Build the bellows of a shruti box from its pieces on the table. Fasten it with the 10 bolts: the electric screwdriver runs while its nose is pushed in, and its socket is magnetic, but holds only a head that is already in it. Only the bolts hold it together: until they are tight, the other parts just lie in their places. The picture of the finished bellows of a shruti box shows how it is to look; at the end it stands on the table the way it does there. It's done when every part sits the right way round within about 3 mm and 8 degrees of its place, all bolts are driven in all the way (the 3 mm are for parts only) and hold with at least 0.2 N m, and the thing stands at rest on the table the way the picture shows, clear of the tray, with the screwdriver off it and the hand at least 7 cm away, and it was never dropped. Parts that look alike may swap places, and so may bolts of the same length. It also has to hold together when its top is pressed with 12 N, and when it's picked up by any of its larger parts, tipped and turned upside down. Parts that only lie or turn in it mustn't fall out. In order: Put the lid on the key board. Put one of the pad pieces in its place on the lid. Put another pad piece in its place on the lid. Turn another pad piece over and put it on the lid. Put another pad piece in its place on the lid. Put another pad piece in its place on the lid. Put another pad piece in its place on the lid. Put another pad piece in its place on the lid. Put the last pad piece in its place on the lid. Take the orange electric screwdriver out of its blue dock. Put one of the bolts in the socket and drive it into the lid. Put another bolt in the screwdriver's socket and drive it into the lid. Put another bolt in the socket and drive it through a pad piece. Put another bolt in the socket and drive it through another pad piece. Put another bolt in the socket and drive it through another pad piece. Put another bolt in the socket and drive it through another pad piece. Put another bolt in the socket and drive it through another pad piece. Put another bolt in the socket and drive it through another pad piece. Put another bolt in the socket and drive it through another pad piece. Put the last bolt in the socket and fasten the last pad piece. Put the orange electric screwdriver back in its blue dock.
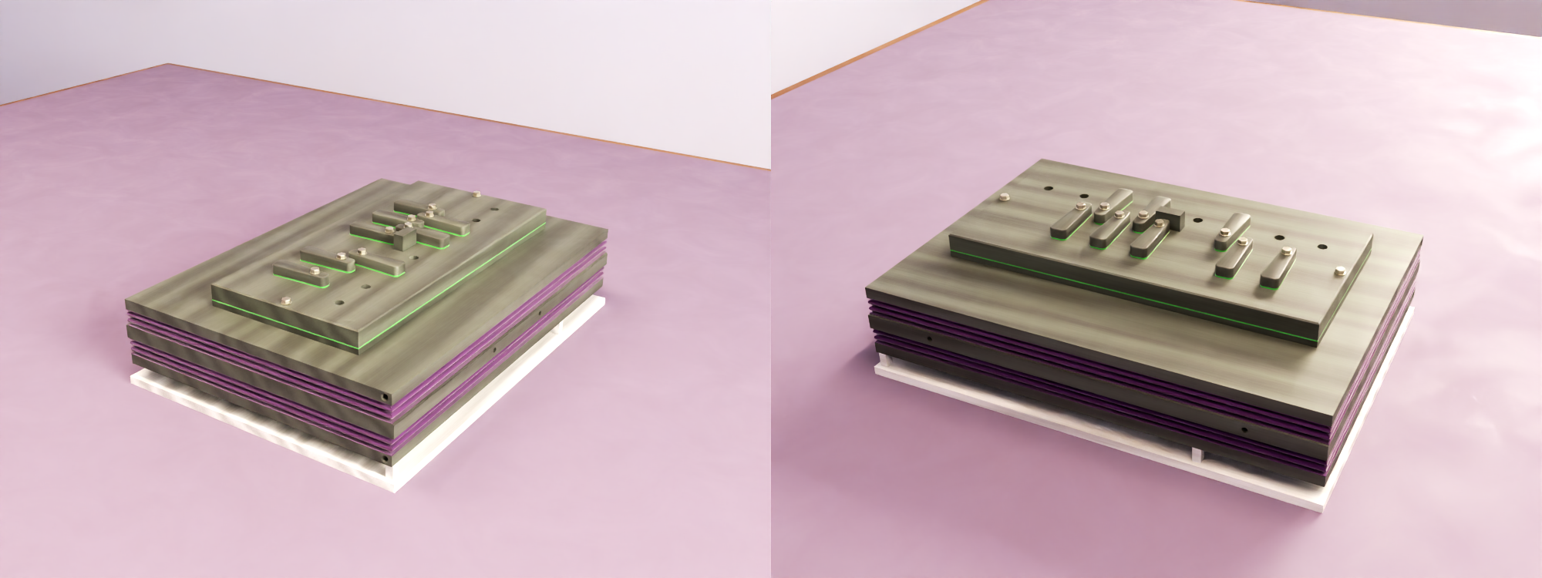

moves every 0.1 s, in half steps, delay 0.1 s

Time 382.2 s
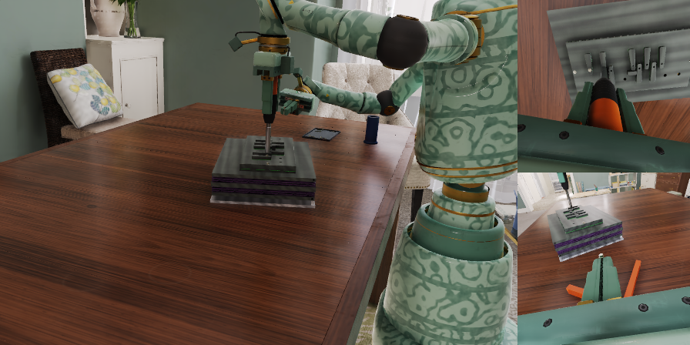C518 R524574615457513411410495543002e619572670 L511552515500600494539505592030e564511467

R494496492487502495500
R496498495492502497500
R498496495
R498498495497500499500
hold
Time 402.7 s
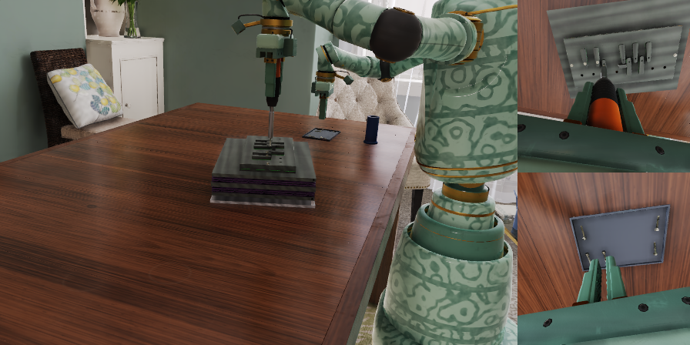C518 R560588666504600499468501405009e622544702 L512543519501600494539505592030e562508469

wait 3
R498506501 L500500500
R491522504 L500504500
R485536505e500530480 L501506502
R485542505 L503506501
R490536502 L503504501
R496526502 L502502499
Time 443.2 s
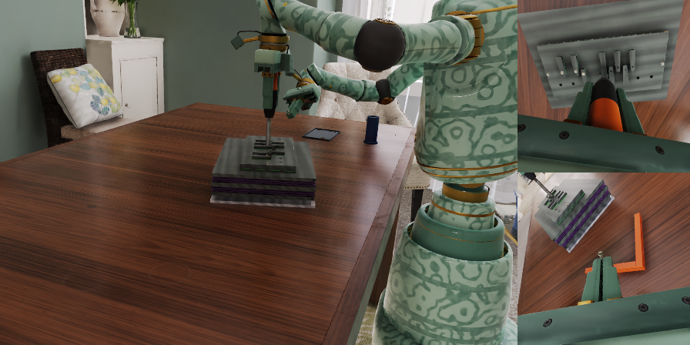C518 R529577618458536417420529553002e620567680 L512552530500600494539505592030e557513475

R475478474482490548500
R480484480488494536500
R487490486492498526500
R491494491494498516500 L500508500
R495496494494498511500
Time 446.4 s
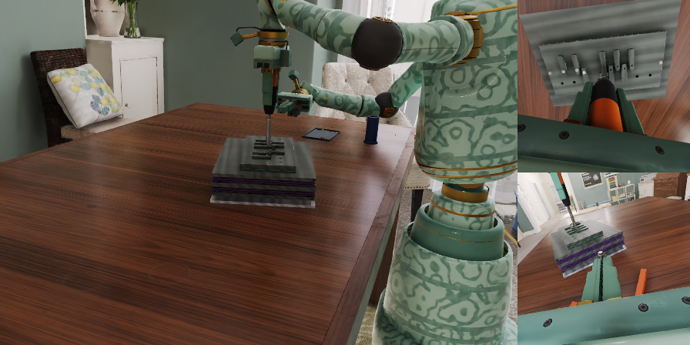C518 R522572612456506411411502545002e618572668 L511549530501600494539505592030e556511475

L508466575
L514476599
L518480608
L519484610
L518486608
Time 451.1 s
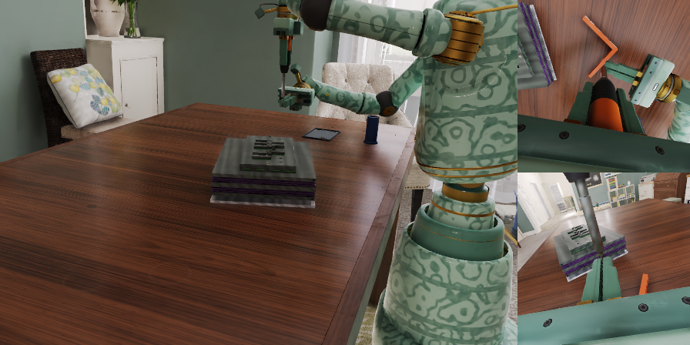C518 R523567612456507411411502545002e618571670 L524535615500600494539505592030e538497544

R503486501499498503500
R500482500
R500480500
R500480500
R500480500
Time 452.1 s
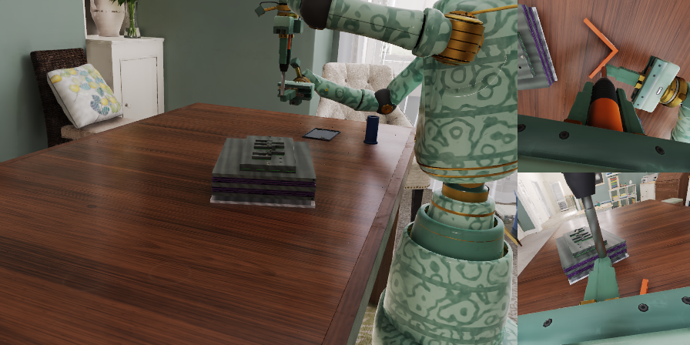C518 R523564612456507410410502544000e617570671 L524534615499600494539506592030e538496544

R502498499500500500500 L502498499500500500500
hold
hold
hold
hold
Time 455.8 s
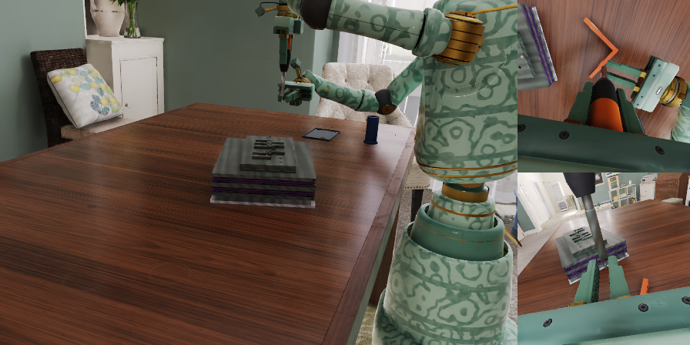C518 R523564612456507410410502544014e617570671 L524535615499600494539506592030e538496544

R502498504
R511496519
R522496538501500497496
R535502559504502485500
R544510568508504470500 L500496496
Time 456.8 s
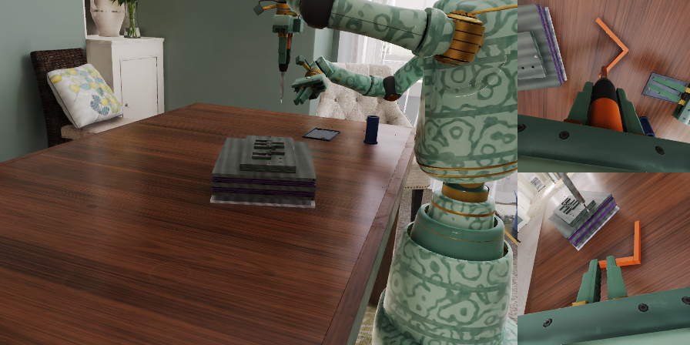C518 R539569632458540419424534556010e628561693 L522533604499600494539506592030e537496535

R546528547524526445500 L489496393e504510402
R546528547526530446500 L489498393
R546530547527532448500 L487498394
R548526548526534451500 L485498395
R550526548528536455500 L485502395
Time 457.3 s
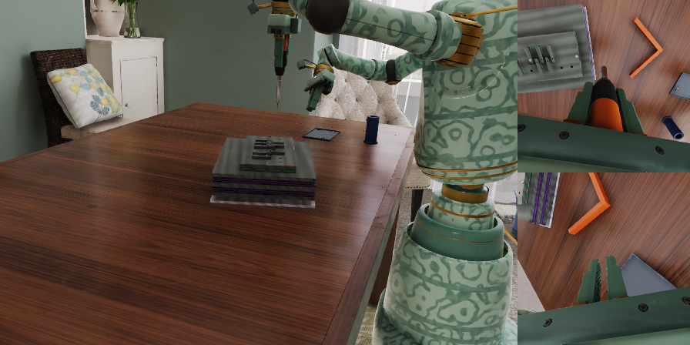C518 R552578646469577444468547583010e631545707 L518533573499600494539506592030e539498505

R546526549531540457500 L488502396
R544524548532542459500 L490498395
R546522549534544463500 L490500395e538518428
R546522549533544467500 L490506399
R542520545531540473500 L488516415
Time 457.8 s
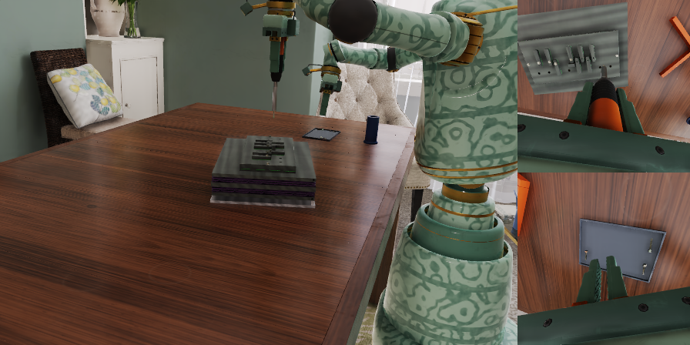C518 R563583657482595475512527595010e631536710 L515534549499600494539505592030e547501488

R535518539528532479500 L488522435
R525512530522524486500 L491526456
R519508522516518491500 L497524469
R513506514510512493500 L501518478
R509502509508508494500 L502512484
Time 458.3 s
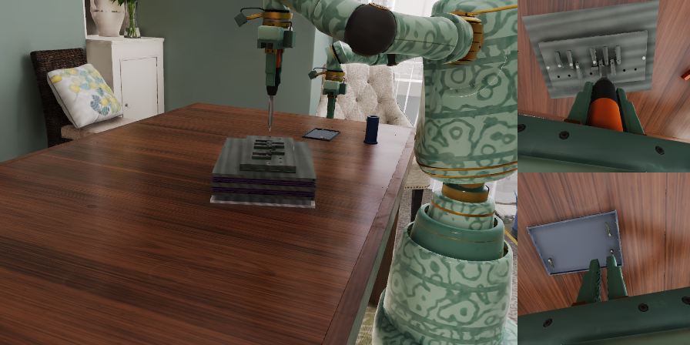C518 R571588666494600498539504592010e629531711 L513541535500600494539506592030e554507478

R505500506505504498500 L502508490
R504500505504502498500 L502504495
hold
L502498499
hold
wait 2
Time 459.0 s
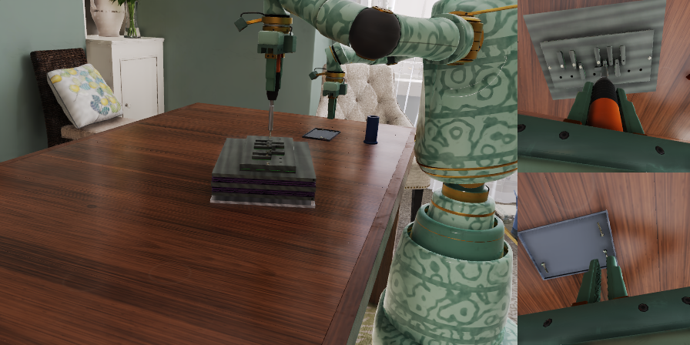C518 R571588667496600501541501591010e628530711 L513542533500600494539506592030e555507477

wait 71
R504508498 L502500499
R510526498 L504506500
R515538495 L506510499
R517542494 L506510499
R513536494 L504508500
R507524497 L502506499
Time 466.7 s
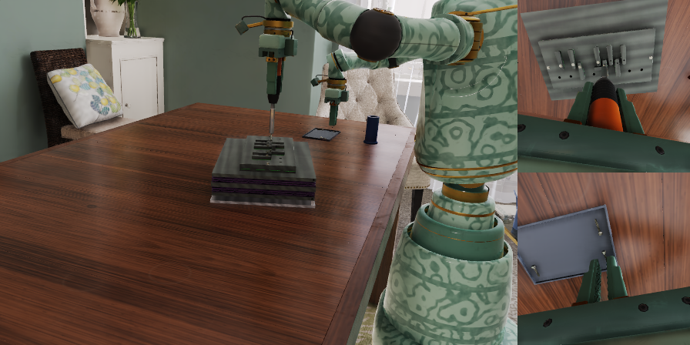C518 R574596666496600501541501591010e631535711 L514545533500600494539506592030e555509476

R504516498 L500504500
R504512500 L500502500
R503510501 L502502499
R501508502 L502502499
R500506500 L502504499
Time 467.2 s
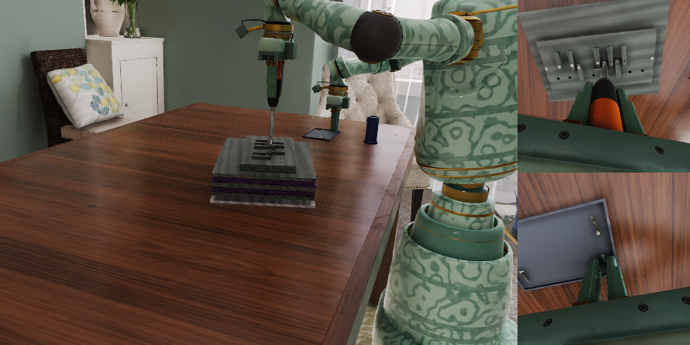C518 R575600665496600501541501591010e631536710 L514546533500600494539506592030e556509476

R500504500 L500504500
hold
L500504500
hold
hold
hold
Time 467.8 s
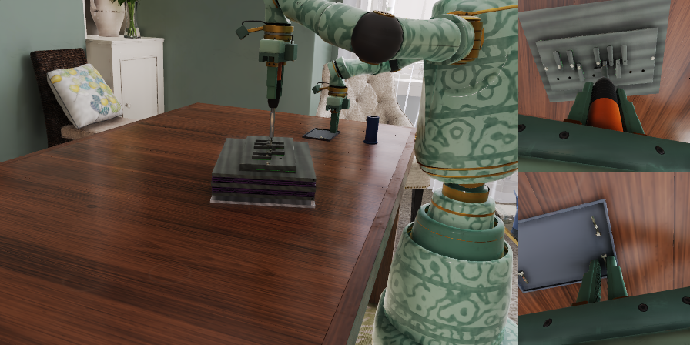C518 R574600665496600501541501591010e631536710 L514547533499600494539506592030e556509476

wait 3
L501500502
L501496502
L501496502
L501496502
L501498502
L501500502
L498502501
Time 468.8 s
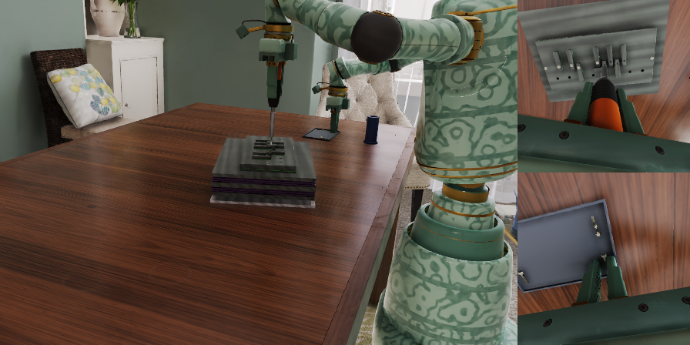C518 R574600665496600501541501591010e631536710 L514547534500600494539506592030e555509476

L498504501
L500506500
hold
hold
hold
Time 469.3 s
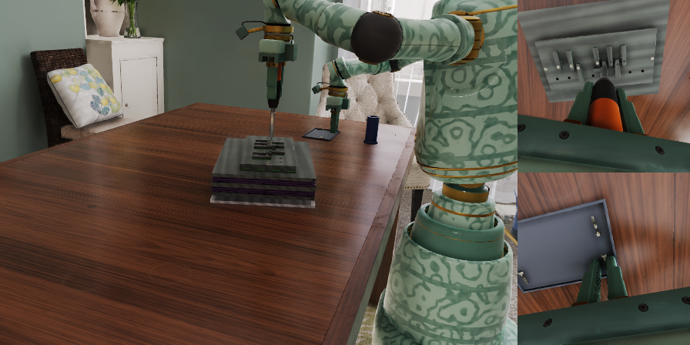C518 R574600665496600501541501591010e631536710 L514547534500600494539506592030e555509476

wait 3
L500500500
L500496500
L500496500
L500494500
L500496500
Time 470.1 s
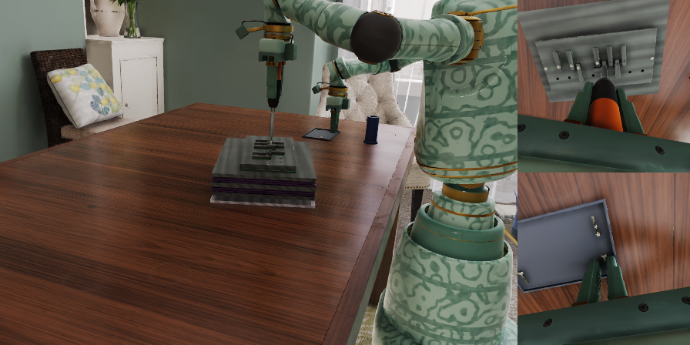C518 R574600665496600501541501591010e631536710 L514547534500600494539506592030e555509476

L500500500
L498502501
L499502503
hold
hold
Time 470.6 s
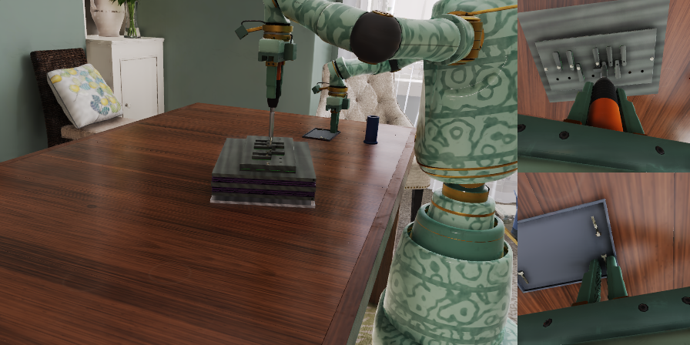C518 R574600665496600501541501591010e631536710 L513547534500600494539506592030e555509476

L500504500
hold
L500502500
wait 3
L500500500
L498496501
hold
L501496502
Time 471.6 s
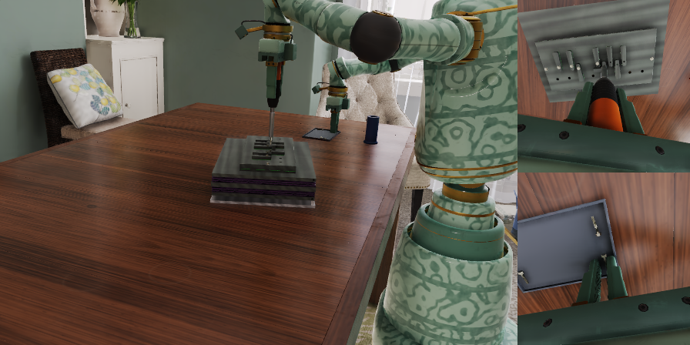C518 R574600665496600501541501591010e631536710 L513547534500600494539506592030e555509476

hold
L500500500
L500502500
L502504499
L502504499
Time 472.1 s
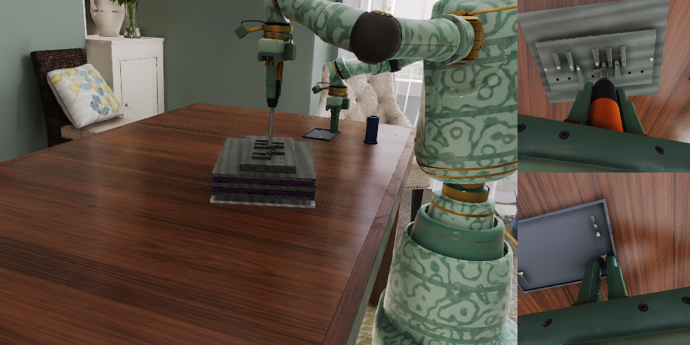C518 R574600665496600501541501591010e631536710 L513547534500600494539506592030e555509476

hold
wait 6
L500500500
L500496500
L501496502
hold
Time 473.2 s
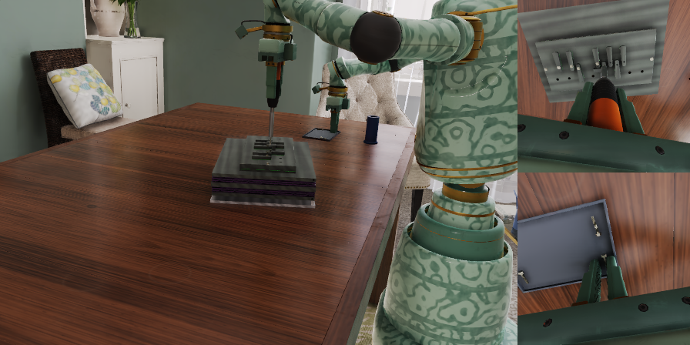C518 R574600665496600501541501591010e631536710 L513547534500600494539506592030e555509476

hold
L502500499
L502502499
L500504500
L501502502
hold
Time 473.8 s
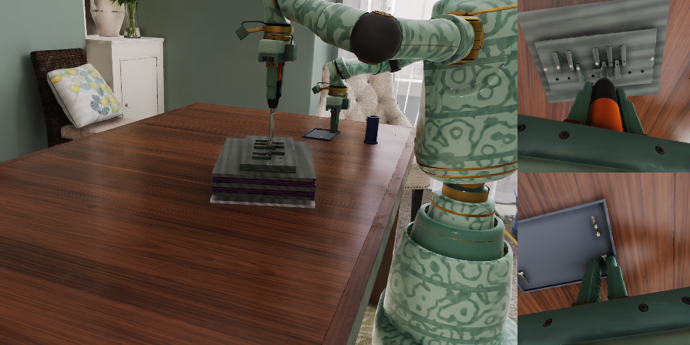C518 R574600665496600501541501591010e631536710 L513547534500600494539506592030e555509476

hold
hold
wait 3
L500500500
L500504500
L500508500
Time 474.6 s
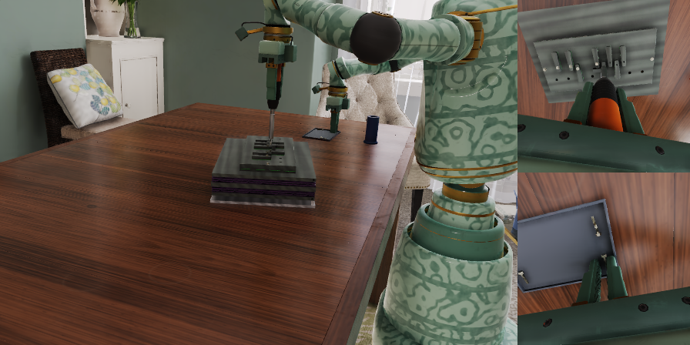C518 R574600665496600501541501591010e631536710 L514548534500600494539506592030e555510476

L500512500
L500514500
L502514499
L500514500
hold
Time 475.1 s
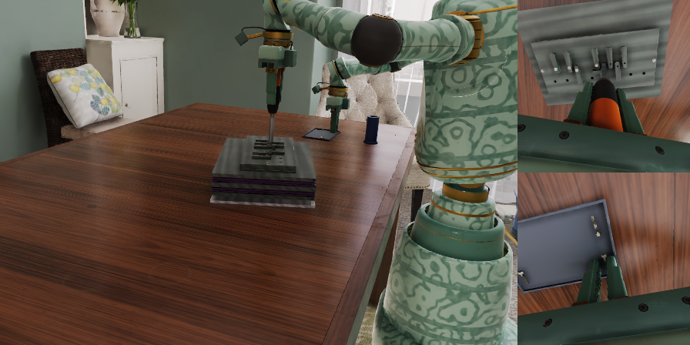C518 R574600665496600501541501591010e631536710 L514551534499600494539506592030e556511476

L500506500
L500506500
L500508500
L500510500
hold
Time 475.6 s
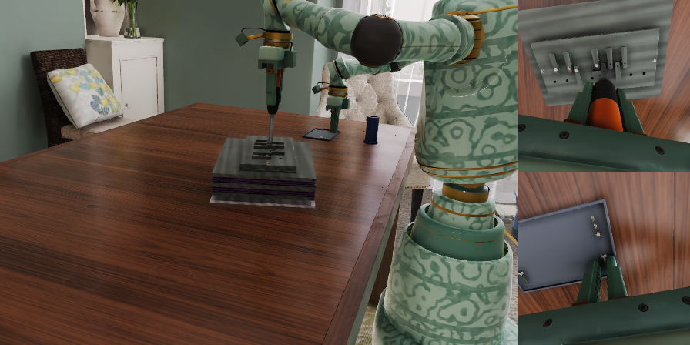C518 R574600665496600501541501591010e631536710 L514551534500600494539506592030e555511476

hold
hold
hold
hold
hold
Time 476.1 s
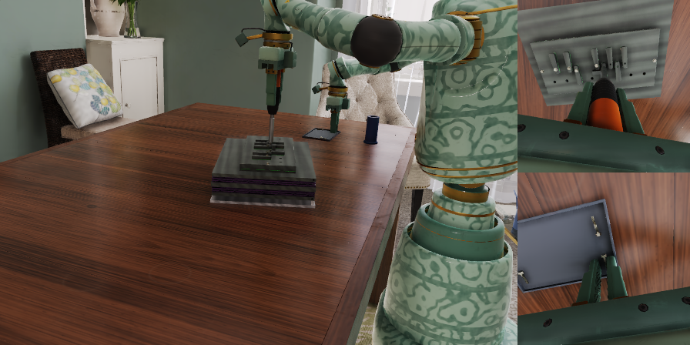C518 R574600665496600501541501591010e631536710 L514551534500600494539506592030e555511476

L500508500
hold
hold
hold
hold
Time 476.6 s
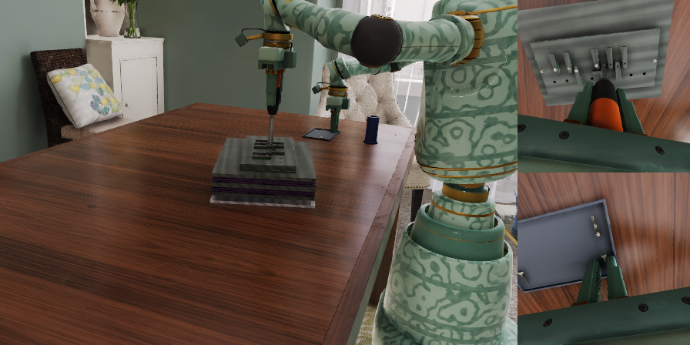C518 R574600665496600501541501591010e631536710 L514551534500600494539506592030e556511476

hold
L500508500
hold
hold
L500508500
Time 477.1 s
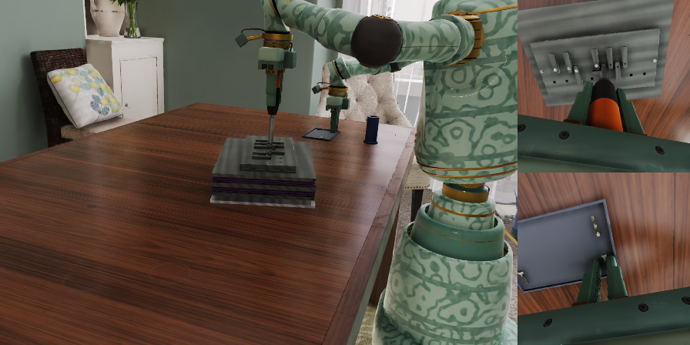C518 R574600665496600501541501591010e631536710 L514551534500600494539506592030e556511476

hold
hold
L500508500
hold
hold
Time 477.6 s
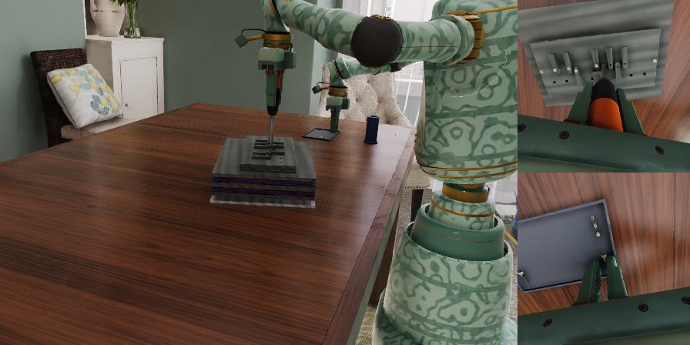C518 R574600665496600501541501591010e631536710 L514551534500600494539506592030e556511476

L500508500
hold
hold
L500508500
hold
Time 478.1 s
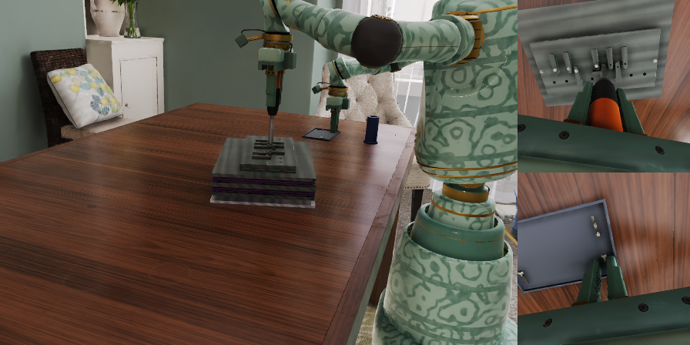C518 R574600665496600501541501591010e631536710 L514552534500600494539506592030e556511476

hold
L500508500
hold
hold
L500508500
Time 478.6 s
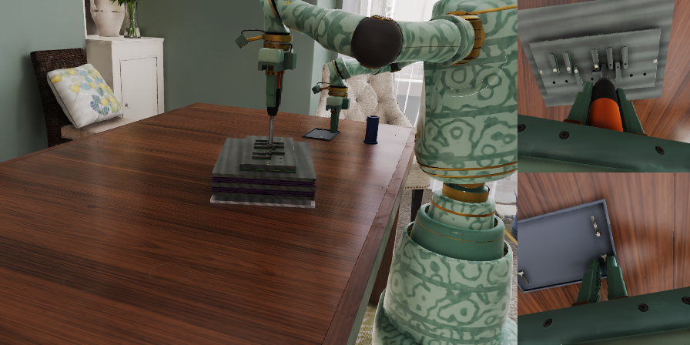C518 R574600665496600501541501591010e631536710 L514552534500600494539506592030e556511476

hold
hold
hold
L500508500
hold
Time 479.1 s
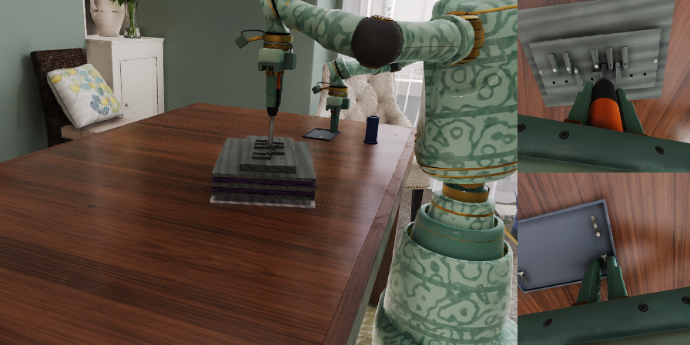C518 R574600665496600501541501591010e631536710 L514552534500600494539506592030e556511476

hold
hold
R501502502500502500490 L500508500
hold
R502504499500500500500
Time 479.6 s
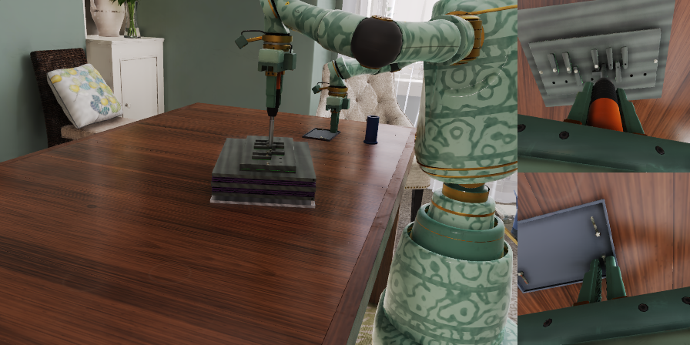C518 R575600666496600501542501591002e631536710 L514552534500600494539506592030e556511476

L500508500
R501492497
R501474497
R489456490493492503500
R474450472481478511500
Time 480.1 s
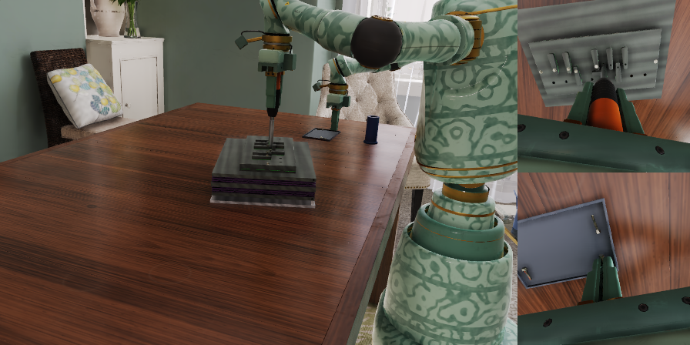C518 R575597665495600501541501591002e631535711 L513552534500600494539506592030e556511476

R458458455471466518500e503512497
R447476445467458524500 L500508500
R443486442465456529500
R445486442467456533500
R445484442467458539500
